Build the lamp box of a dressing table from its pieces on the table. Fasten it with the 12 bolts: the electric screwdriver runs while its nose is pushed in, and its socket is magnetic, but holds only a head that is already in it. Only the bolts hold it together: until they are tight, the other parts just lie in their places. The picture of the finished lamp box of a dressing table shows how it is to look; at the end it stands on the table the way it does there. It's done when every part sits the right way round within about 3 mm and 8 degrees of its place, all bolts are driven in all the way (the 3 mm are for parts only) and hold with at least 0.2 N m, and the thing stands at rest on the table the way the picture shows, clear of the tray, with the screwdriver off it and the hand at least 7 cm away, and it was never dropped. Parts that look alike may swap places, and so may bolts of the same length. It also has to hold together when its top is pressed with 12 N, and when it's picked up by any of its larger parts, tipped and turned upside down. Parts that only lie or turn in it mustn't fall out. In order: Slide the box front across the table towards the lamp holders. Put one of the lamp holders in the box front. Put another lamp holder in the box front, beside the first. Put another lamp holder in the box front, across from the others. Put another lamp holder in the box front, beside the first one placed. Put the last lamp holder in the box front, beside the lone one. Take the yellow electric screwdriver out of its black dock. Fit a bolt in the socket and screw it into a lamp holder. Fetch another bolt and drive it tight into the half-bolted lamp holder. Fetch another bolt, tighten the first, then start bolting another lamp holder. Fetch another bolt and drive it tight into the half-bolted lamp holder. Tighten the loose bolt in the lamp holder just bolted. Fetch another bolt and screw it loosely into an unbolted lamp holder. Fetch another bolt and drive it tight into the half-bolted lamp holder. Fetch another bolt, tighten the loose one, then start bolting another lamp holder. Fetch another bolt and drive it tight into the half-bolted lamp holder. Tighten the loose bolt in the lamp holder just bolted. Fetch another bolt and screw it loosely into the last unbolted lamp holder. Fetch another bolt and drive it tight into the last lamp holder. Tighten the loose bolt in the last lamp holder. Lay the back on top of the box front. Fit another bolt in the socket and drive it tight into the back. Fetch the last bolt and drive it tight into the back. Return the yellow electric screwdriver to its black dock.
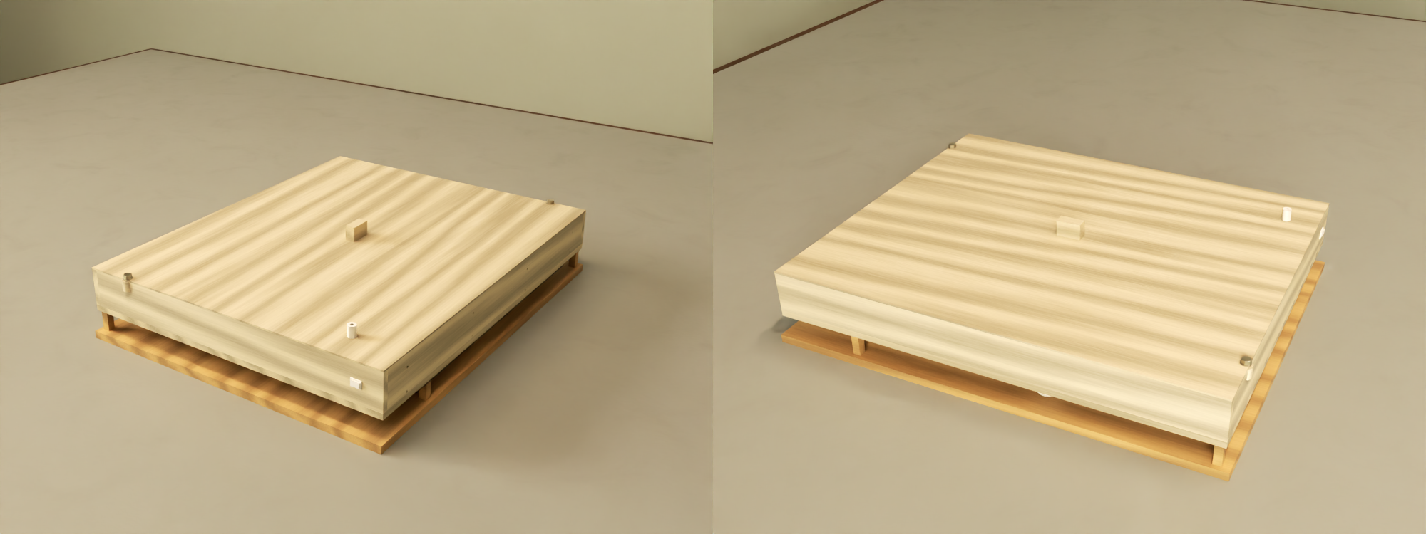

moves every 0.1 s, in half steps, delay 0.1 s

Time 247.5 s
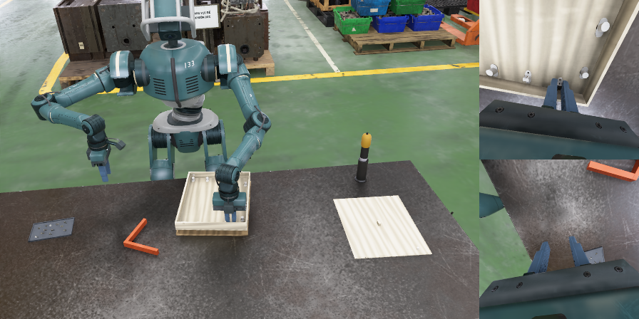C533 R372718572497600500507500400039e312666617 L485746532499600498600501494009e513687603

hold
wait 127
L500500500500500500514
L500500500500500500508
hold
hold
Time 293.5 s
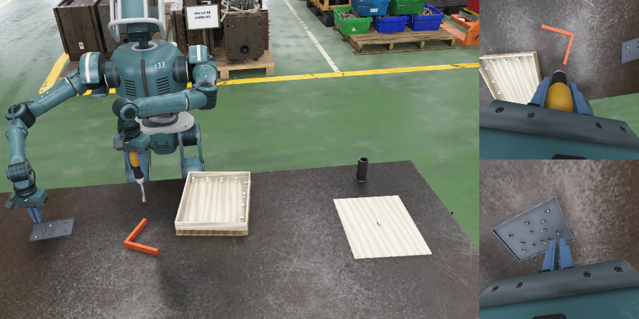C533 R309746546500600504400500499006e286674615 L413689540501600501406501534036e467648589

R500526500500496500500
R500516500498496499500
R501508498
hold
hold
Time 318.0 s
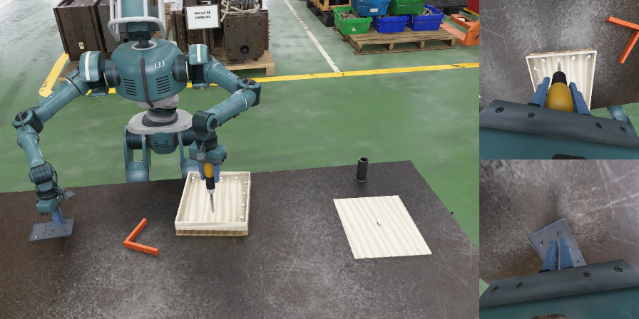C533 R332744539498600500496500400006e297677604 L473700536501600501406501535036e505653603

R502500501500500500500
R502500501
hold
hold
hold
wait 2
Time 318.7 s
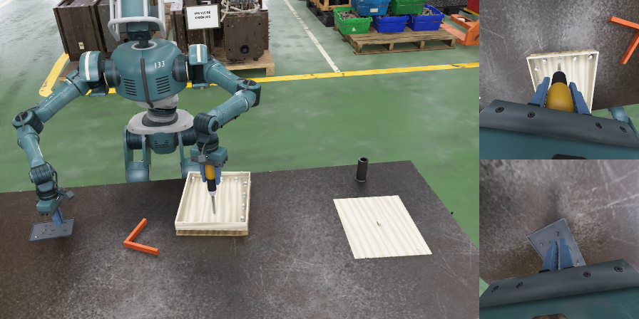C533 R332744539498600500497500400006e297677604 L473701536501600501406501535036e505654603

hold
hold
hold
hold
hold
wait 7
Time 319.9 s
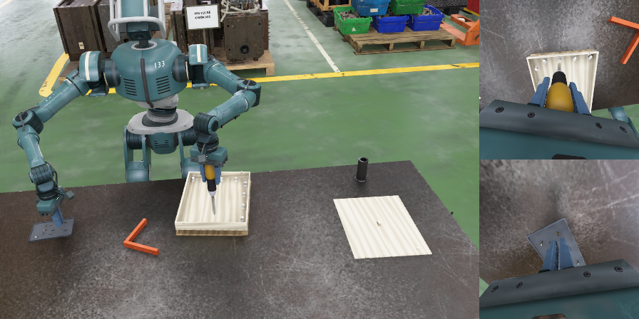C533 R333744539498600500497500400006e297677604 L473701536501600501406501535036e505654603

hold
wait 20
L500502500
L498506499
L497508501
L497508501
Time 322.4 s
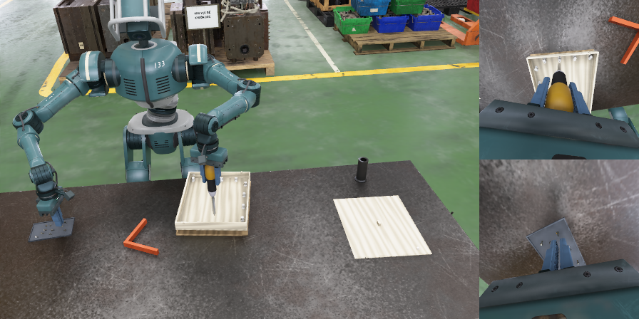C533 R333744539498600500497500400006e297677604 L473702535501600501406501535036e505654603

L499508502
L500510500
L500510500
L500510500
L500508500
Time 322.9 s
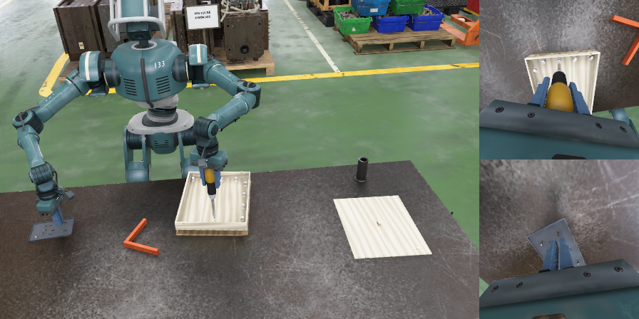C533 R333744539498600500497500400006e297677604 L473705535501600501406501535036e505656603

L500508500
L499508502
L498510504
L501510503
L502508501
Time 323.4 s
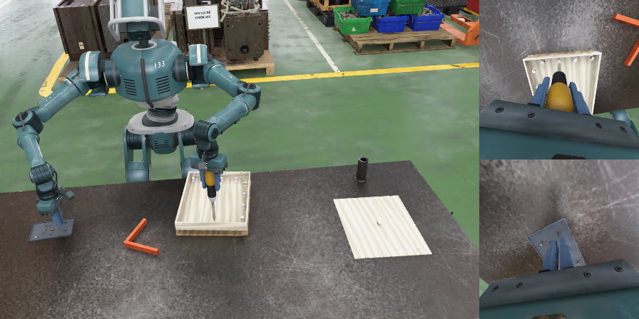C533 R333744539498600500497500400006e297677604 L473708536501600501406501535036e505657603

L500508500
L500508500
L498504499
L497500496
L501498498
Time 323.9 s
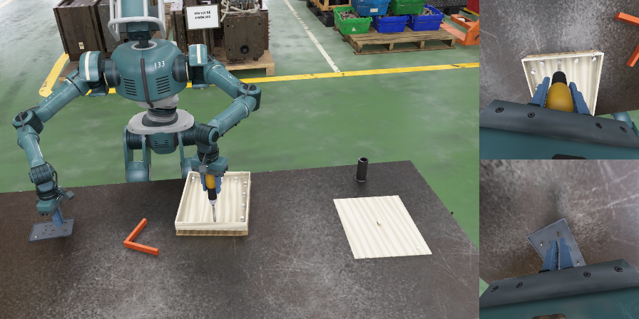C533 R333744539498600500497500400006e297677604 L473710536501600501406501535036e505658603

L504498500
L504498502
L501498503
L498498504
L495498502
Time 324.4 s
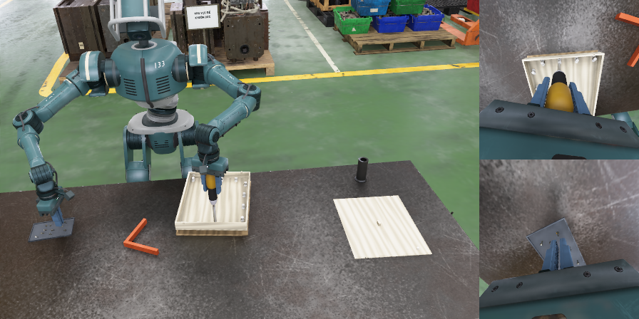C533 R333744539498600500497500400006e297677604 L473711536501600501406501535036e505658604

hold
L496498500
L498498499
hold
L501498498
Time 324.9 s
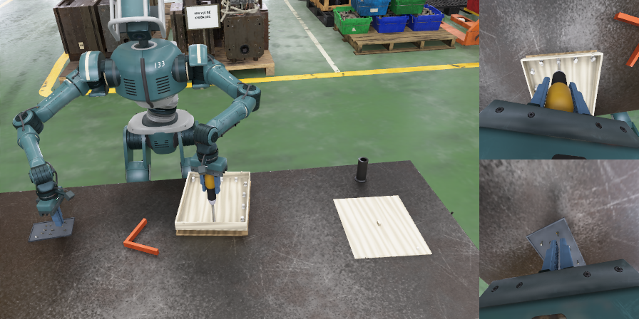C533 R333744539498600500497500400006e297677604 L472711536501600501406501535036e505658603

L504500497
hold
L502498501
L499498502
L496500503
hold
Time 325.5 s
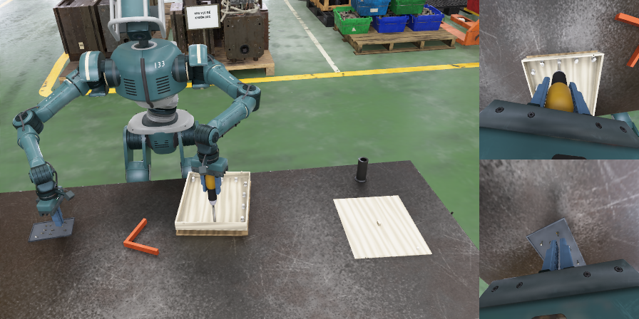C533 R333744539498600500497500400006e297677604 L473711535501600501406501535036e505658603

L497498501
L498498499
hold
L501498498
L503498499
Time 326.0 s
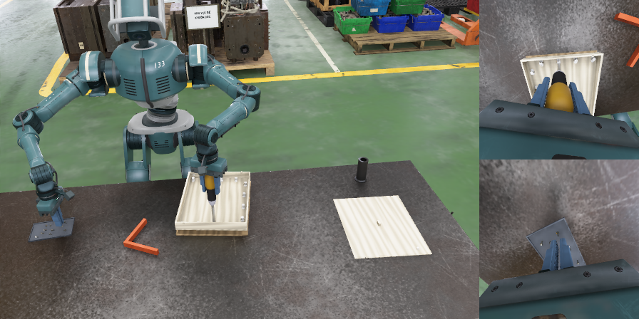C533 R333744539498600500497500400006e297677604 L472711536501600501406501535036e505658603

L504498500
hold
L501498503
L498498504
L496498503
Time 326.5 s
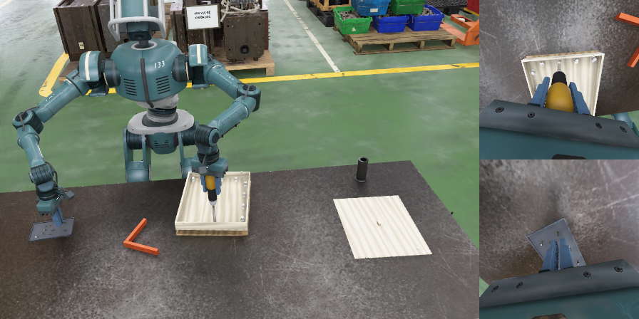C533 R333744539498600500497500400006e297677604 L473711536501600501406501535036e505658603

hold
hold
L498500499
L500500500
L502502501
